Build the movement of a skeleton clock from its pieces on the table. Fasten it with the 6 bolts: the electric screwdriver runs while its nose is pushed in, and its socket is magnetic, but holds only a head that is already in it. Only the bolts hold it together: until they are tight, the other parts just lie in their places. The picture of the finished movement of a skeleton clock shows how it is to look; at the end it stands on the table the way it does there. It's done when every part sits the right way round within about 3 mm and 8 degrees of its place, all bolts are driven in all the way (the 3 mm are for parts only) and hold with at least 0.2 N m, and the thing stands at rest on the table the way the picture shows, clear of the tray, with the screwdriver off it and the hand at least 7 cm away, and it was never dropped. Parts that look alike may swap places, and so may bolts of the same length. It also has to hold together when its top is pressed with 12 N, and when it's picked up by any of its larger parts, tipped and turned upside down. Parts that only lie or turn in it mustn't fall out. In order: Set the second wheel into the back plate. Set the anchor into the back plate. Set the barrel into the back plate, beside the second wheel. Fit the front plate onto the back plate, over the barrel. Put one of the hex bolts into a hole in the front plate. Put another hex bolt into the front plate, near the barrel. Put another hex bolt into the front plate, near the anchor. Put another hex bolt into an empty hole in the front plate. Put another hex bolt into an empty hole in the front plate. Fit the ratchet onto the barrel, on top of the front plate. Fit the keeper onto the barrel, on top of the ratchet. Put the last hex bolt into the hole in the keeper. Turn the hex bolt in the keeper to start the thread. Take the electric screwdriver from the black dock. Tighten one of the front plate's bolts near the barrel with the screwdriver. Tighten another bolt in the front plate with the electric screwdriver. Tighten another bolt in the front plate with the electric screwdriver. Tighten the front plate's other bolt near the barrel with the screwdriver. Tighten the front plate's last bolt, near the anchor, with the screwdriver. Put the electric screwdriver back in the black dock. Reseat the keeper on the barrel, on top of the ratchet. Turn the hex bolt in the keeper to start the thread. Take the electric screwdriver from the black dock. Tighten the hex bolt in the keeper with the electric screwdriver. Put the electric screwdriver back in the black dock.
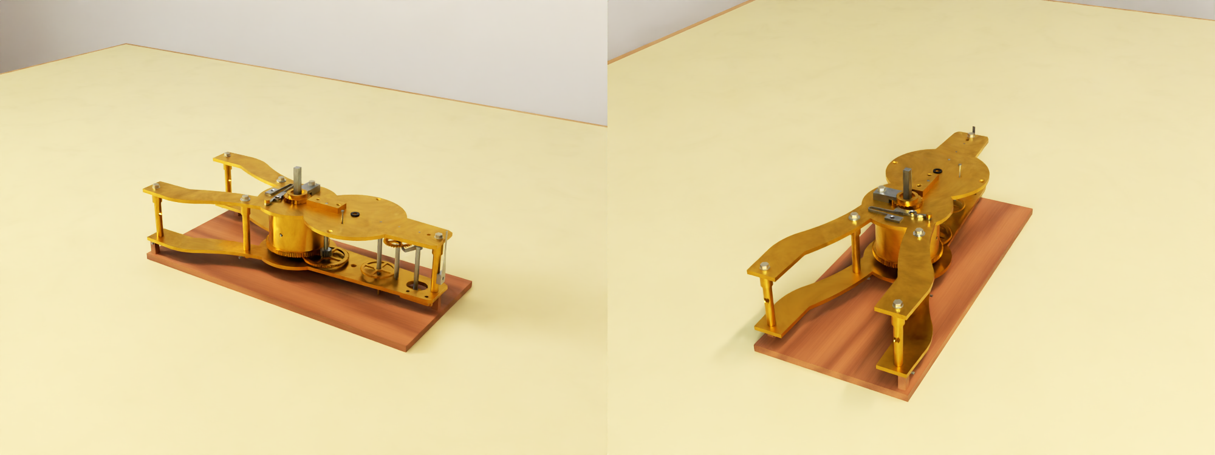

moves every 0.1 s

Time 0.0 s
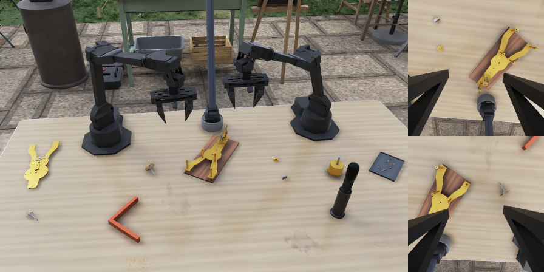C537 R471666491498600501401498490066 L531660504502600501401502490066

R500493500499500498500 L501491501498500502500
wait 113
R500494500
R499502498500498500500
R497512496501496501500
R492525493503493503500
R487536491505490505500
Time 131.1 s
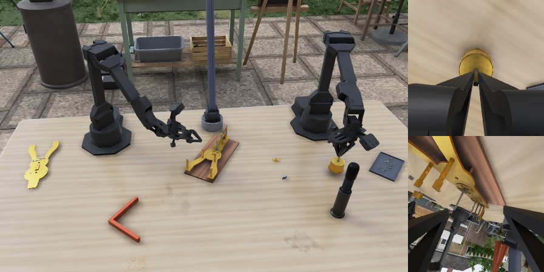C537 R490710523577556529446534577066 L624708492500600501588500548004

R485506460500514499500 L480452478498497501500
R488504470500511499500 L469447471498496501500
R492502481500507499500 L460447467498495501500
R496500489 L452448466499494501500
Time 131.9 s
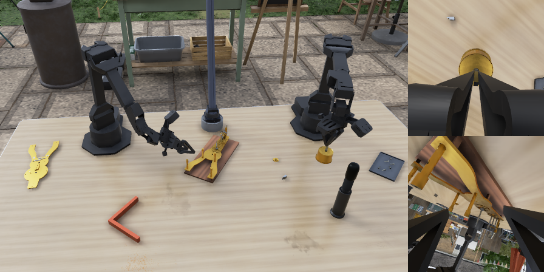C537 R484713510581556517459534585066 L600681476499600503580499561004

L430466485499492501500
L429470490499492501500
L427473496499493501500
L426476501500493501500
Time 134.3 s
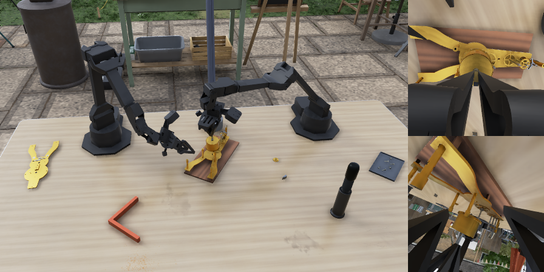C537 R484713510581556517459534585066 L504700512506599509546489588004

L498494501
hold
hold
hold
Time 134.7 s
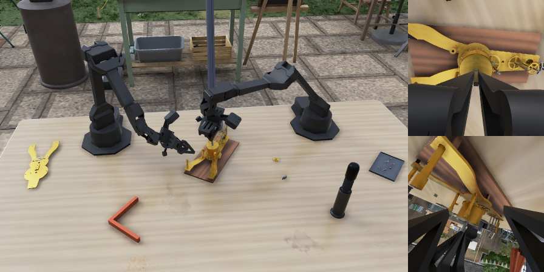C537 R484713510581556517459534585066 L504705512506599509546489588004

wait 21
L497476500
L498477499
hold
L497478500
hold
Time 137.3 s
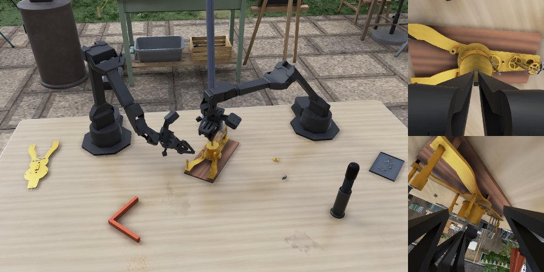C537 R484713510581556517459534585066 L504705512506599509546489588004

L497478500
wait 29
L498478500
L498479500
L497480500
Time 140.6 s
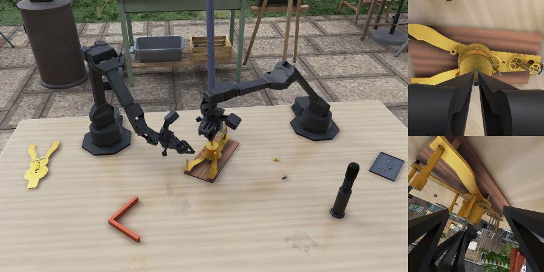C537 R484713510581556517459534585066 L504706512505599509546489588004

L497480500
L497480500
R501496498 L498481500
L498481500
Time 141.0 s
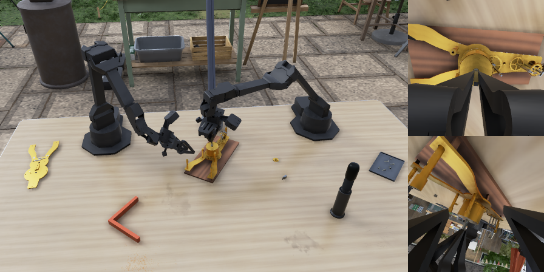C537 R484713510581556517459534585066 L504706512505599509546489588004

hold
L497479500
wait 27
L497478500497501505500
L497478502496501506500
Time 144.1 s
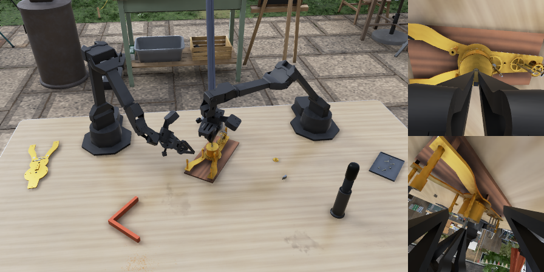C537 R484713510581556517459534585066 L504707512505599509546490588004

L497477504493501508500
L497476505492501509500
L498476505492500509500
L498476504493500509500
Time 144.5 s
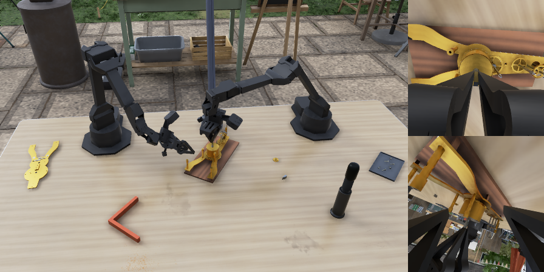C537 R484713510581556517459534585066 L505707513503600504547495588004

L497477504494500508500
L497477503
L497477503496500506500
hold
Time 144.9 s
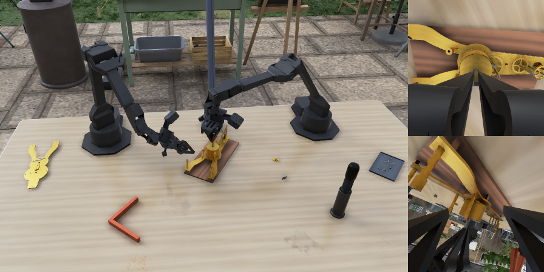C537 R484713510581556517459534585066 L505707514500600501547499588004

hold
hold
hold
hold
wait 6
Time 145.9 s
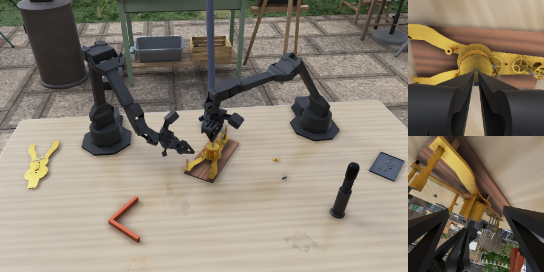C537 R484713510581556517459534585066 L505707514500600501547500588004

hold
hold
hold
hold
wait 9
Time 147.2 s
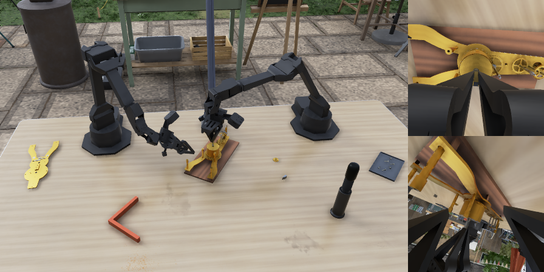C537 R484713510581556517459534585066 L505707514500600501547500588004

hold
hold
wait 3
L496477502497500505515
L496477502497500505512
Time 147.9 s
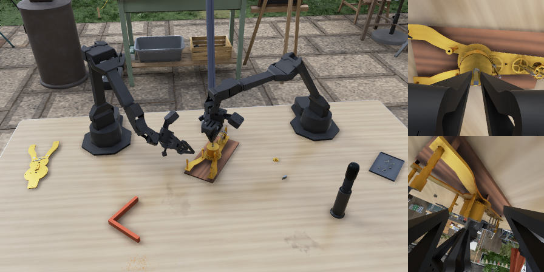C537 R484713510581556517459534585066 L505707514499600500547500589015

hold
hold
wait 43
L496480501
R500491492496499497500 L496475501498500505500
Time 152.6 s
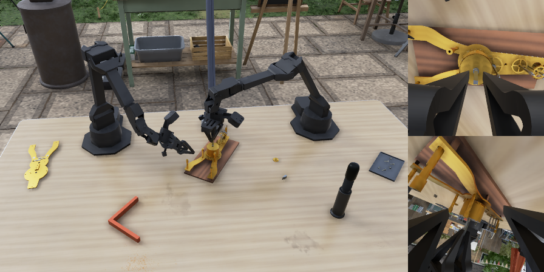C537 R484713510581557517459534585066 L505707514499600500547501588016

R499486485492498496500 L496470500
R493482473487497495500 L495462500
R487478463483496495500 L496455499
R478476452478494495500 L500448496498500506500
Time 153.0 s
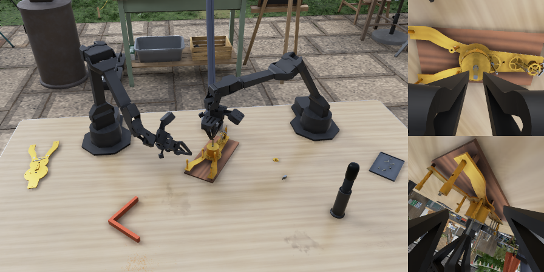C537 R481711503581557514456544579066 L505703514500600500547500588016

R470476445475493496500 L507444491
R461476442472492498500 L520443484499499507500
R455478443471491500500 L533446476501498507503
R449480446472491503500 L546451469502496508500
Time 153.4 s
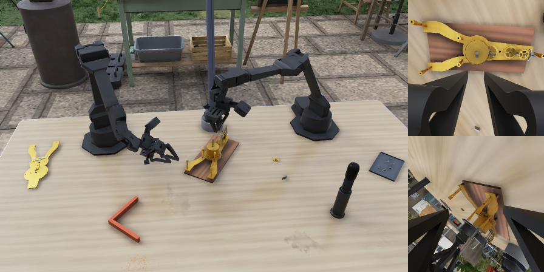C537 R468708487580559506449563559066 L511691511497600502547500588019

R444482450473491505496 L555458467503495508507
R440483454474492507500 L561466469502495509500
R437485458475492508496 L564472473502495510507
R435487463476492510500 L566479479501494511500
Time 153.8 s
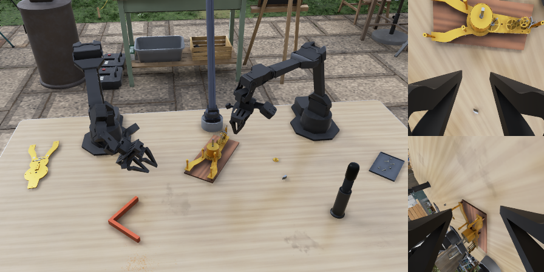C537 R449706474575566497439570537058 L530685501490599506542499591033

R432488467478492511497 L567484485501493511507
R430488471479493513500 L566490490500493511500
R428488475481493514496 L564495495500493510507
R426489480483493515500 L557498499499493509500
